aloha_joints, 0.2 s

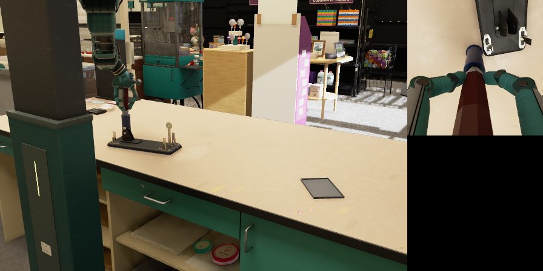R joints -50 50 41 -38 -82 -100, 495 392 147, -1 3 -100, -89 46 2, 24, tips 0 -23 151, 18 10 151, -15 9 152. Torso joints 728. Base. Camera -717 -969 543, 76 58 -28, 60 -80 -1
[-0.867, 0.873, 0.717, -0.661, -1.425, -1.749, 0.16, 0.000, -0.023, 0.151, 0.018, 0.010, 0.151, -0.015, 0.009, 0.152, 0.728, 0.000, 0.000, 0.000]

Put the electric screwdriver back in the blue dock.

[-0.868, 0.874, 0.710, -0.663, -1.417, -1.743, 0.06, 0.001, 0.005, 0.135, -0.002, -0.013, 0.135, 0.000, -0.014, 0.138, 0.728, 0.000, 0.000, 0.000]
